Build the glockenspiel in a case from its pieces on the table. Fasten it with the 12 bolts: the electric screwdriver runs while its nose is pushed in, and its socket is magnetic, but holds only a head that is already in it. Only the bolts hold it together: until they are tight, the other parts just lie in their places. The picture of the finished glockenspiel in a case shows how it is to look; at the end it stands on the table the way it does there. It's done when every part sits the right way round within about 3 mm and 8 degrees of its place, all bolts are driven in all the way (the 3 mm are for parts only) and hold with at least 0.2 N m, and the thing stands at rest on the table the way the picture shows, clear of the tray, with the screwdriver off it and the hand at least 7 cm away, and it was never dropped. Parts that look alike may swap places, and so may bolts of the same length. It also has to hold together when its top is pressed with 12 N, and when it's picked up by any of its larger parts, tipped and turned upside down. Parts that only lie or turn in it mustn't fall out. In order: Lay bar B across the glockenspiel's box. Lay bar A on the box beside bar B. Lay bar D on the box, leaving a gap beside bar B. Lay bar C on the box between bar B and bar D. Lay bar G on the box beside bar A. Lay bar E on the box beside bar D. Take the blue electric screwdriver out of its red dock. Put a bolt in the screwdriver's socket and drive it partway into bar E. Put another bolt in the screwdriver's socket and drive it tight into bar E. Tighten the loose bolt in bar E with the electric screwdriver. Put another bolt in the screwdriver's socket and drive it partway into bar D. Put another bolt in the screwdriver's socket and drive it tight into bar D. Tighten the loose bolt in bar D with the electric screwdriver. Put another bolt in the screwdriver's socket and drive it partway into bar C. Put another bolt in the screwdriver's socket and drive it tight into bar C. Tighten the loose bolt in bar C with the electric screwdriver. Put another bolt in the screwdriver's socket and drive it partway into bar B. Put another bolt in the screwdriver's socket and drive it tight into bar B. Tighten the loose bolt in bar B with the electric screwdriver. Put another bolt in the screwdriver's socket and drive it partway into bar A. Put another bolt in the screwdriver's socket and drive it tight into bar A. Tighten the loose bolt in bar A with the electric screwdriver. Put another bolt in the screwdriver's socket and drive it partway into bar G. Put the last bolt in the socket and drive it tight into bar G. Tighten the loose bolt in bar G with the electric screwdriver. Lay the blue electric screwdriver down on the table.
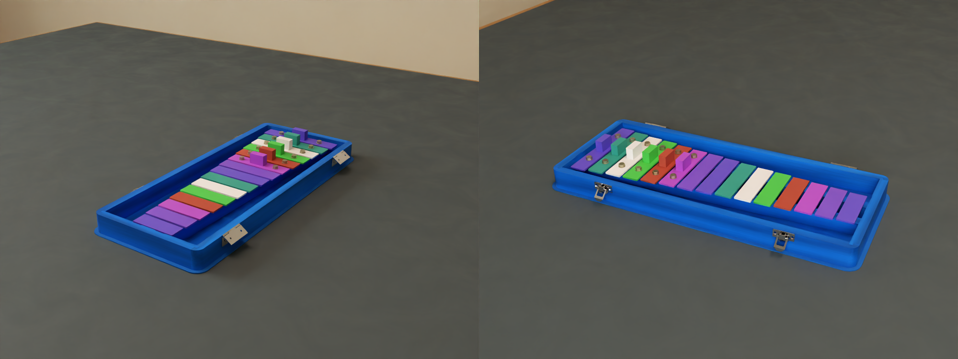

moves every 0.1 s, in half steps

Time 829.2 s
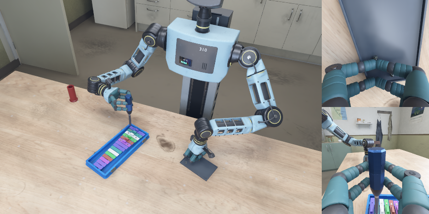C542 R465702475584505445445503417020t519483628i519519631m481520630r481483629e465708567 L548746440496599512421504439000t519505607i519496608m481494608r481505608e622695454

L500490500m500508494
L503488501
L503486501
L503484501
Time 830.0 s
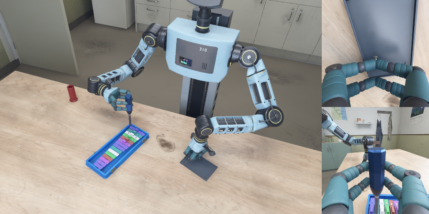C542 R465702475584505445445503417020t519483628i519519631m481520630r481483629e465708567 L548742440496599512421504439000t519505607i519496608m481494608r481505608e622694453

hold
hold
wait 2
Le504476480
hold
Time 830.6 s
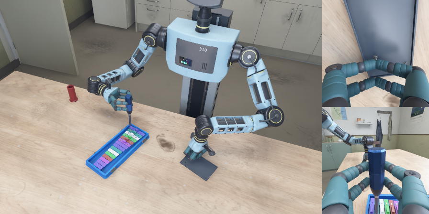C542 R465702476584505445445503417020t519483628i519519631m481520630r481483629e465708567 L548742440496599512421504439000t519505607i519496608m481494608r481505608e622693452

hold
hold
hold
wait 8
R502498499 L501496502
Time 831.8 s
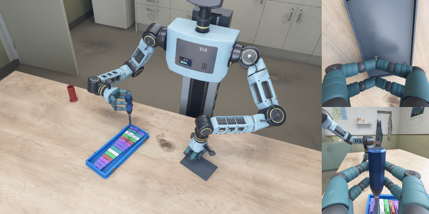C542 R465702475584505445445503417020t519483628i519519631m481520630r481483629e465708567 L548742440496599512421504439000t519505607i519496608m481494608r481505608e623691450

R509500485505504496500 L499482503497504499500
R517502466512508492500 L496466502495510498500
R530504440522514486500 L485466500489534494500
R538506419530518480500 L472478502480560489500
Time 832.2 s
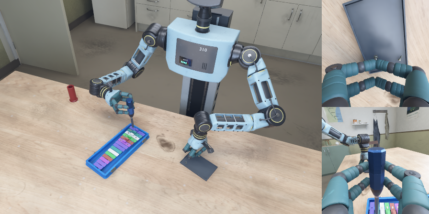C542 R468703469581505442442513420020t519483628i519519631m481520630r481483629e465709566 L547737440499600509415503448000t519505607i519496608m481494608r481505608e622690449

R544508400535522475500 L463494501470580487500
R547510392537526474500 L459502501464590488500
R548510390538526474500 L459504501459594492500
R551508391540528473500 L460504503459596497500
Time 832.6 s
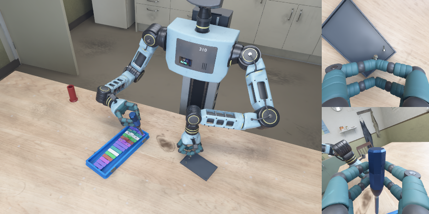C542 R476705451574507433436538433020t519483628i519519631m481520630r481483629e466711558 L540738438504599487400504496000t519505607i519496608m481494608r481505608e614688445

R551508391540528473500 L460506505460596503500
R550508389540528473500 L461506502460596509500
R550508389540528473500 L463506501464596517500
R550506389540526473500 L465508501467592520500
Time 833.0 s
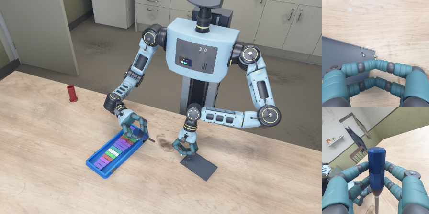C542 R485706433565513425436562455020t519483628i519519631m481520630r481483629e467712547 L534739437486594467412504548000t519505607i519496608m481494608r481505608e615686444

R551506391538526474500 L472506502473578519500
R550508393538526474500 L478504501480562518500
R550520418532524479500 L487502501488540512500
R551534448526518484500
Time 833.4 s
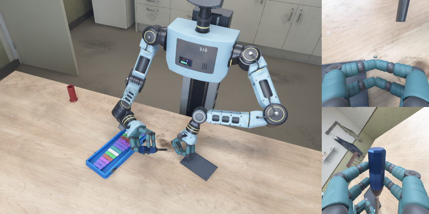C542 R494709417558520421442578477020t519483628i519519630m481520630r481483629e470711534 L530740436467588465433505574000t519505607i519496608m481494608r481505608e621683444

R544542482516512491500
R534540502
R520528511 L500498504501500502500
R510514508
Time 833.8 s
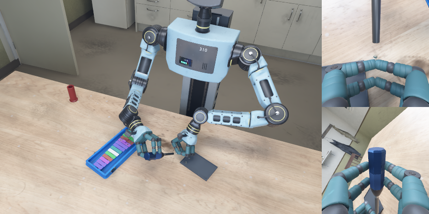C542 R499715416555522420443581483020t519483628i519519630m481520630r481483629e474712534 L530740436466587465434504575000t519505607i519496608m481494608r481505608e622683444

L501498502
hold
hold
hold
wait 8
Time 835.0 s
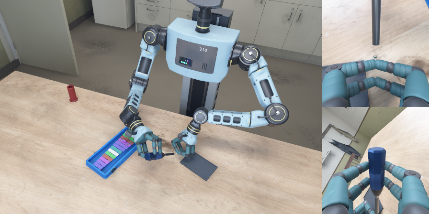C542 R500715416555522420443581483020t519483628i519519630m481520630r481483629e474713534 L530740436465587466434503575000t519505607i519496608m481494608r481505608e622682444

hold
hold
hold
hold
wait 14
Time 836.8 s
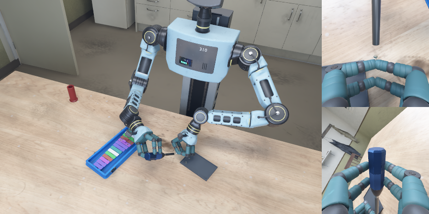C542 R500715416555522420443581483020t519483628i519519630m481520630r481483629e474713534 L530740436465587466434503575000t519505607i519496608m481494608r481505608e622682444

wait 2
L498498501
L494496496497502497500
L490494492494502496500
L486490489493502494500
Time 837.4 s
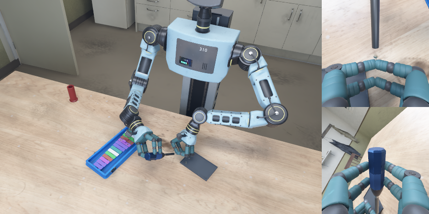C542 R500715416555522420443581483020t519483628i519519630m481520630r481483629e474713534 L529740435466587464435506576000t519505607i519496608m481494608r481505608e621682444

L486490489494502496500
L492490493
hold
hold
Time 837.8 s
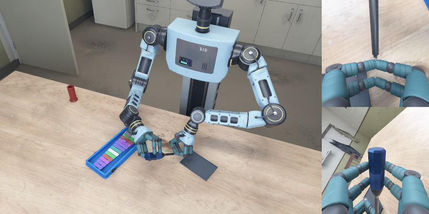C542 R500715416555522420443581483020t519483628i519519630m481520630r481483629e474713534 L527738433467587463435508576000t519505607i519496608m481494608r481505608e619682443

hold
hold
Le501508506
Rr500534480
hold
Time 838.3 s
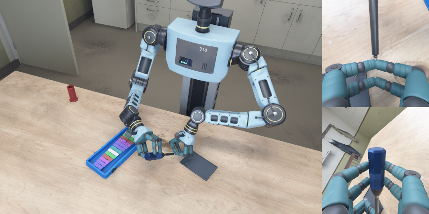C542 R499715416555522420443581483020t519483628i519519630m481520630r481483629e474713534 L527738433467587463435508576000t519505607i519496608m481494608r481505608e619683444

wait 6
L499500503
L498498501
hold
L498496501
hold
L498498501
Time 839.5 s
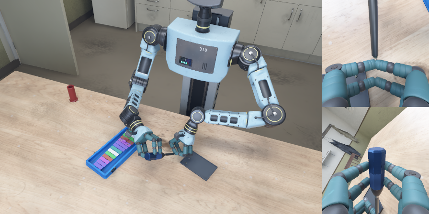C542 R500715416555522420443581483020t519483628i519519630m481520630r481483629e475712534 L527738433467587463435508576000t519505607i519496608m481494608r481505608e619683444

hold
L499498498
hold
L500498500
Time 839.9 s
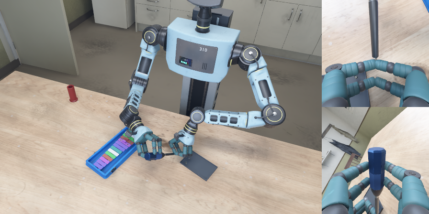C542 R499715416555522420443581483020t519483628i519519630m481520630r481483629e474712534 L526738433467587463435508576000t519505607i519496608m481494608r481505608e619683444

hold
hold
hold
hold
Le502512508
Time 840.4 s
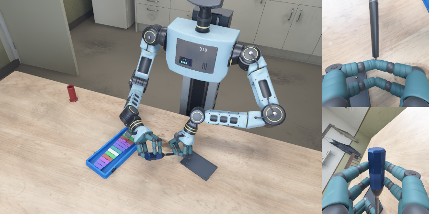C542 R500715416555522420443580483020t519483628i519519630m481520630r481483629e474712534 L526738433467587463435508576000t519505607i519496608m481494608r481505608e619683444

hold
hold
hold
hold
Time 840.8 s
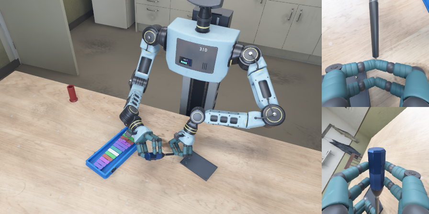C542 R500715416555522420443580483020t519483628i519519630m481520630r481483629e474712534 L526738433467587463435508576000t519505607i519496608m481494608r481505608e619685445

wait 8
L499498503
hold
L498496501
Li500505495m500507495r500493495
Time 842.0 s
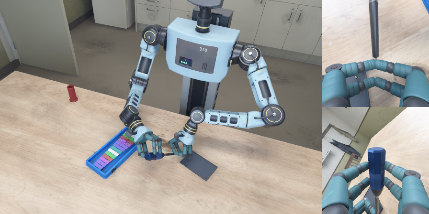C542 R499715416555522420443580483020t519483628i519519630m481520630r481483629e474712534 L526738433467587463435508576000t519505607i519496608m481494608r481505608e619685445

L500500500t500499500i500502498m500503498r500497498
Lt500501501i500498501m500499501r500501501
L501500502t500507501i500492501m500494500r500507500
Rm500462477 Lt500508501i500492501m500494500r500507500
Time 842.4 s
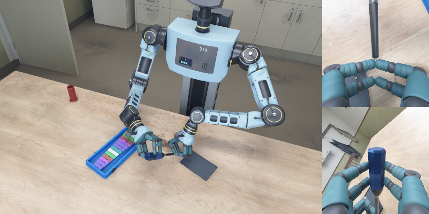C542 R500715416555522420443580483020t519483628i519519630m481520630r481483629e474712534 L526738433467587463435508576001t519509608i519492608m481491609r481509609e619685445

Lt500507501i500493501r500505500
Lt500503501
Li500499500
hold
Lt500499500
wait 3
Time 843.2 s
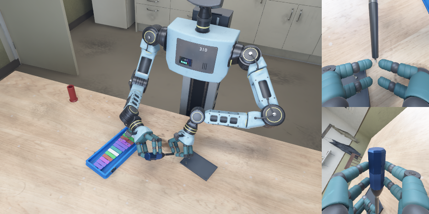C542 R500715416555522420443581483020t519483628i519519630m481520630r481483629e475712534 L526738433467587463435508576009t519512609i519487609m481488609r481512609e619685444

Le501510506
hold
hold
hold
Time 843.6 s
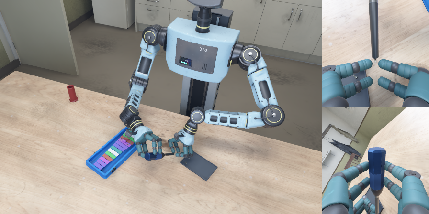C542 R500715416555522420443581483020t519483628i519519630m481520630r481483629e474713534 L526738433467587463435508576009t519512609i519487609m481488609r481512609e619686445

hold
hold
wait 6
R497492499 L504500505500502500500
R489480494 L516504510501504497500
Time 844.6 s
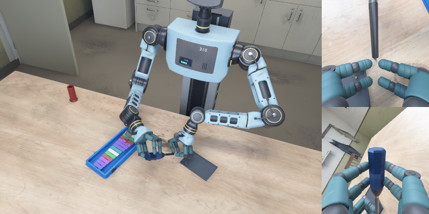C542 R499715416555522420443581483020t519483628i519519630m481520630r481483629e474713534 L526738433467587463436508576009t519512609i519487609m481488609r481512609e619686445

R478468499495498503500 L528506513506516493500i500501499m500501499r500499499
R468462526484490509500 L539506508513536481500t500498499i500504498m500504498r500496498
R461462560472482520500 L547500501521556468500t500496497i500507496m500507496r500493496
R460470591462476526500 L550496494523570459500t500494496i500508495m500508495r500492495
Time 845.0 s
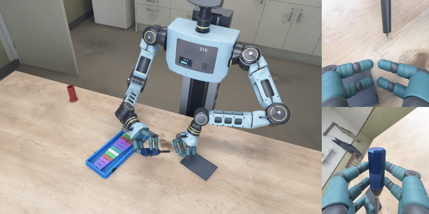C542 R495710419558520421440576475020t519483628i519519630m481520630r481483629e471712536 L532739433470591473450509586004t519510608i519490607m481491607r481509607e623682444

R460474609454472530500e481504579 L551492492522576452500t500500501i500499502m500499502r500502502
R461478617452470531500 L552492489519580450500r500504503
R463478621451468532500 L551492492513580448500
R463478621450468534500 L551492492507580448500
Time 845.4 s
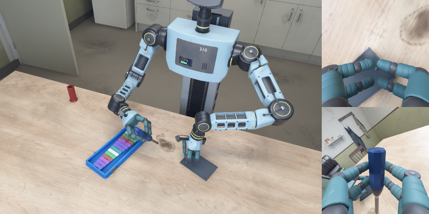C542 R487707437567511427434555448020t519483628i519519630m481520630r481483629e468712550 L538738431489599492494507600004t519510609i519490609m481491608r481510608e621674440

R463478620449468532500 L546498494502572453500
R463478620449468532500 L533512496499552465500
R464482618451468532500 L522522499498532477500
R466488613452470531500 L511518499
